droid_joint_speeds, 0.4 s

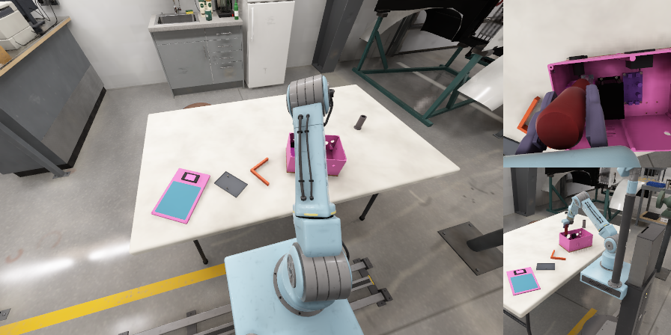R joints 11 54 -27 80 38 39 124, 678 -288 957, 38 -10 -92, -26 -97 0, 34. Torso joints 585. Base. Camera 13 166 1567, 61 -16 -78, -25 -97 0

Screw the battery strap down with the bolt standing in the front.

[0.00, 0.00, 0.00, 0.00, 0.00, 0.00, 0.00, 0.66, 0.000, 0.000, 0.000, 0.000]
